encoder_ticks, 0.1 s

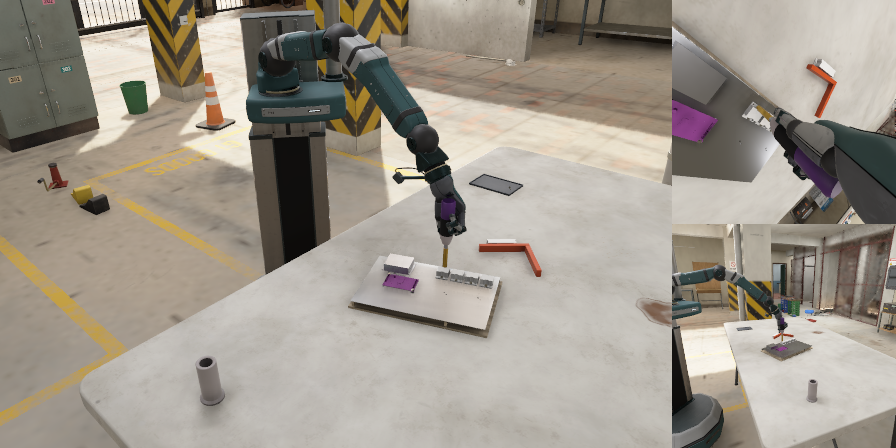R joints -35 69 58 15 -108, 718 415 154, 85 -10 -52, -29 72 -63, 0, tips 72 92 78, 22 49 84, 5 41 72. Torso joints 716. Base. Camera 1847 144 815, -88 1 -48, 3 100 -4
1650,2834,2708,2216,820,0,72,92,78,22,49,84,5,41,72,716,0,0,2048

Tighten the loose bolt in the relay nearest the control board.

1650,2833,2709,2219,821,0,64,96,80,22,47,78,5,43,66,716,0,0,2048
